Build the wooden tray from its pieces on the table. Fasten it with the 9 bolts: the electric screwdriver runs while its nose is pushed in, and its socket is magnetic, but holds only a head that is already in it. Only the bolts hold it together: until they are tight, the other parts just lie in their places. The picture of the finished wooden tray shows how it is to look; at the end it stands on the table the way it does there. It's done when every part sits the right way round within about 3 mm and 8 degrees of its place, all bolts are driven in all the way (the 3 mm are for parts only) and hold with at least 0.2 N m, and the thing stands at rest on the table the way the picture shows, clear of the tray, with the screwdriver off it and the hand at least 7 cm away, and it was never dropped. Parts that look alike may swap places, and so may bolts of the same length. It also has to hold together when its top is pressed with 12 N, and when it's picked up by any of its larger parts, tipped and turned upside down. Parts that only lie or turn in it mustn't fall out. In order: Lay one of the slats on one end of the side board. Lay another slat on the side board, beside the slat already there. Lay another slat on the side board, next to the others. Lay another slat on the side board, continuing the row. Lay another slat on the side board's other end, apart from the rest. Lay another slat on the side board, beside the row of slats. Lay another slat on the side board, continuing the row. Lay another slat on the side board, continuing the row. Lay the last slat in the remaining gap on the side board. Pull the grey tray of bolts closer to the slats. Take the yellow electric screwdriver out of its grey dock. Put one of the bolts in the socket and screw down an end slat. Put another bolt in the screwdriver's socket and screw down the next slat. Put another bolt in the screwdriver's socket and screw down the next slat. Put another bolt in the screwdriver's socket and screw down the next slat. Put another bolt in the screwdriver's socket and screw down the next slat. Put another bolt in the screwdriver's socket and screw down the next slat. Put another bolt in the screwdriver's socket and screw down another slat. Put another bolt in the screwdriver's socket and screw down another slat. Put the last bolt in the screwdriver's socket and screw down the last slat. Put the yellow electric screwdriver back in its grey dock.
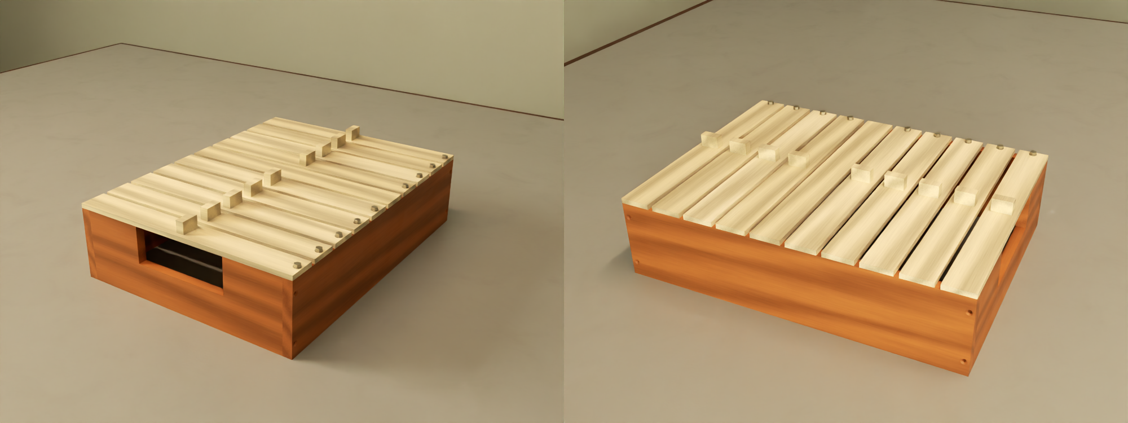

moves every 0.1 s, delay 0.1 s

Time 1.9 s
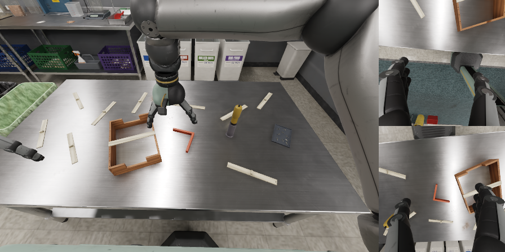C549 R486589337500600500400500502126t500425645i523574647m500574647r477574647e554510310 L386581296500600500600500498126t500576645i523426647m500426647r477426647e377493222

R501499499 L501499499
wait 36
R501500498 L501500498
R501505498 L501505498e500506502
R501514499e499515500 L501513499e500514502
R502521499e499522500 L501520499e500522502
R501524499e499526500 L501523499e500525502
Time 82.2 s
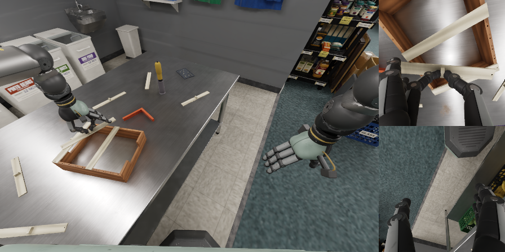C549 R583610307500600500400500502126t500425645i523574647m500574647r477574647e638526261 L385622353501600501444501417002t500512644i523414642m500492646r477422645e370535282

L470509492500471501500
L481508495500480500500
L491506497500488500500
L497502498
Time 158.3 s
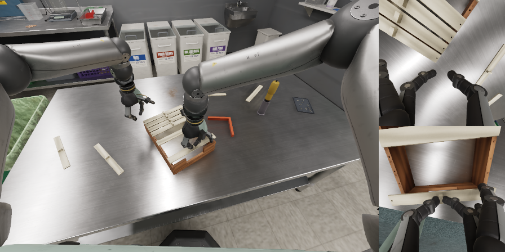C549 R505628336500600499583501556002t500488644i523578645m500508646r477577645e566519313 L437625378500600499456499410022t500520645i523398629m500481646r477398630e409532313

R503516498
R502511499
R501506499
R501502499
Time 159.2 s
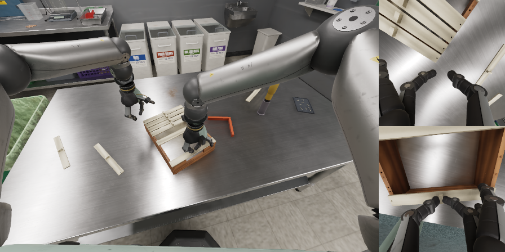C549 R505634336500600500583500556002t500488644i523578645m500508646r477577645e565522314 L437625378500600499456499410022t500520645i523398629m500481646r477398630e409532313

R502500500
R501500501
R500500501
R499499500
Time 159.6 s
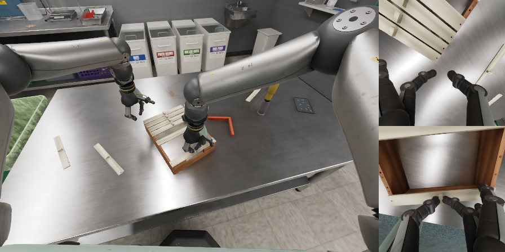C549 R506634337500600500583500556002t500488644i523578645m500507646r477577645e565522314 L437625378500600499456499410022t500520645i523398629m500481646r477398630e409532313

hold
R500500499t500510496m500485493
R501500498t500504498m500494497
R501499498t500499500m500501500
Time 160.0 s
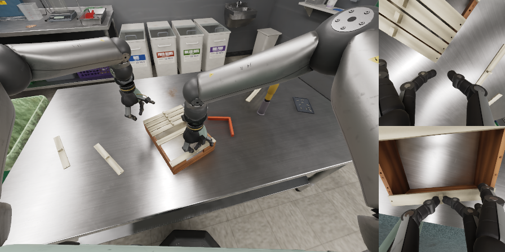C549 R505634336501600500583500556002t500488644i523578645m500508646r477577645e565522314 L437625378500600499456499410022t500520645i523398629m500481646r477398630e409532313

hold
Rt500499500
Rt500499500m500500499
Rt500498500m500502500
Rt500496500m500504500
hold
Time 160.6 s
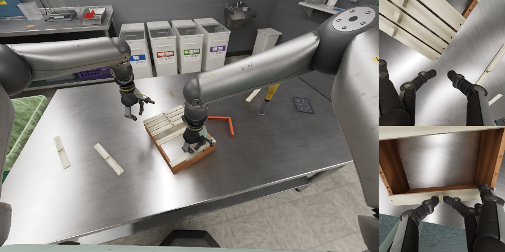C549 R505634336501600500583500556009t500484645i523578645m500511646r477577645e565522314 L437625378500600499456499410022t500520645i523398629m500481646r477398630e409532313

Ri500509495m500504500r500509495
Rt500499500i500514492r500514492
Ri500514492m500502500r500514492
R500499499i500513491m500502500r500516490
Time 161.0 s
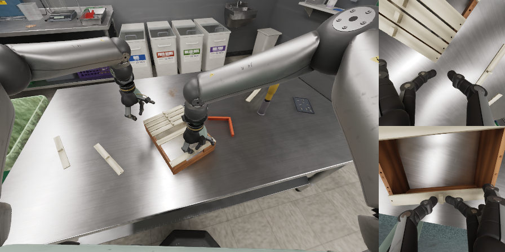C549 R505634336501600500583500556015t500482645i523590639m500515646r477589639e565522314 L437625378500600499456499410022t500520645i523398629m500481646r477398630e409532313

R500496499i500511492r500512492
R500491498t500499500i500509493m500502500r500509493
R500484499t500498500m500502500
R500479499
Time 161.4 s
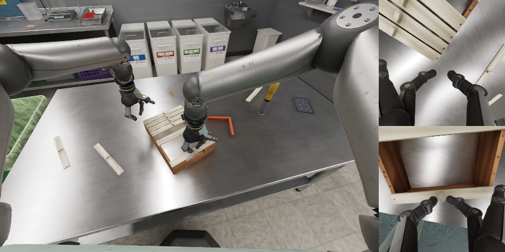C549 R505631336501600500583500556018t500481645i523602630m500517646r477601630e565519313 L437625378500600499456499410022t500520645i523398629m500481646r477398630e409532313

R500481499t500498500i500501499m500502500
R501486499
R501492500
hold
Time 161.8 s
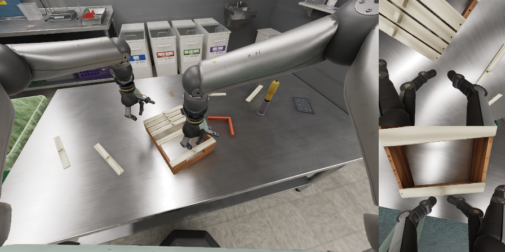C549 R505625336501600500583499556021t500480645i523601630m500519646r477602629e566516312 L437625378500600499456499410022t500520645i523398629m500481646r477398630e409532313

hold
hold
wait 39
L497500498500499500500
L492500496500497500500
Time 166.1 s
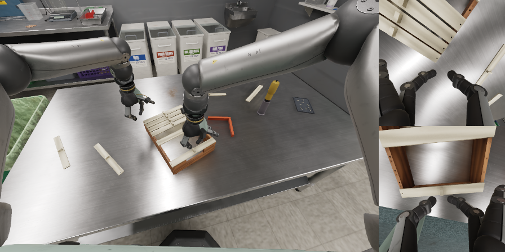C549 R505624336501600500583500556021t500480645i523601630m500519646r477602629e566516312 L437625378500600499456499410022t500520645i523398629m500481646r477398630e409532313

L483502492500494500500
L473503489501491500500
L464504486500488500500
L458504485500486500500
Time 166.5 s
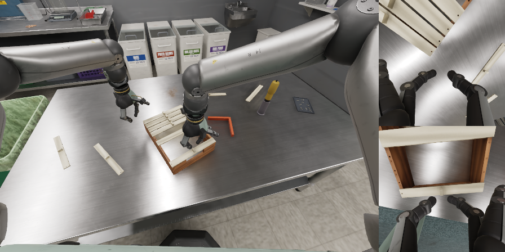C549 R505624336500600500583500556021t500480645i523601630m500519646r477602629e566516312 L428626375500600500466500406022t500520645i523398629m500481646r477398630e399534308

L456504485500485500500
L456504484500484500500e474503483
L455505483500484501500
L454505484501484501500
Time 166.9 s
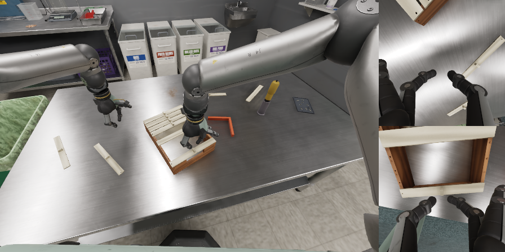C549 R505625337501600500583500556021t500480645i523601630m500519646r477602629e566516312 L409629368500600499489499401022t500520645i523398629m500481646r477398630e387536300

L453506484501484500500
L454505485500484500500
L455505485500484500500
L456506485500485500500
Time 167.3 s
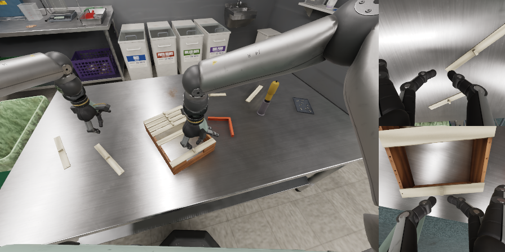C549 R505625337501600500583500556021t500480645i523601630m500519646r477602629e566516312 L389632362500600500513500401022t500520645i523398629m500481646r477398630e377539291

L454507485500485501500e489505487
L453507485500484501500
L453505485501484500500
L453505484500484500500
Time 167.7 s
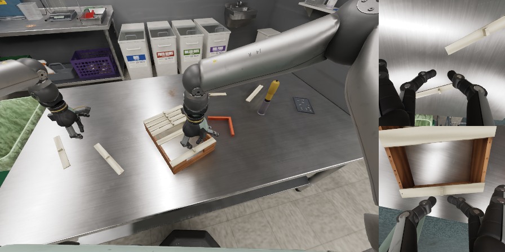C549 R505624337501600500583500556021t500480645i523601630m500519646r477602629e567516312 L368634356500600500536500407022t500520645i523398629m500481646r477398630e371541284

L455505484500484501500
L457504484500485501500
L459504485501486500500e499504499
L464503487501488500500
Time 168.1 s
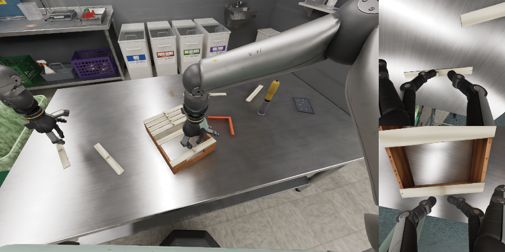C549 R505624337501600500583500556021t500480645i523601630m500519646r477602629e567516312 L348637350500600500556500417022t500520645i523398629m500481646r477398630e369544282

L474503490500491501500
L484502494500494501500
L493499498
hold
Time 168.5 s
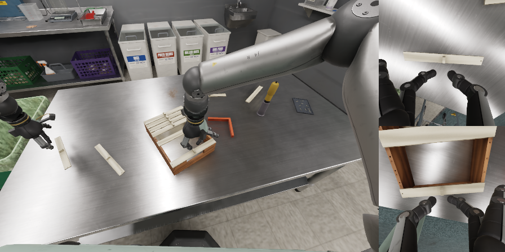C549 R505626337501600500583500556021t500480645i523601630m500519646r477602629e567517312 L337640347500600501566500425022t500520645i523398629m500481646r477398630e370547282

hold
hold
hold
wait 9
L501501499
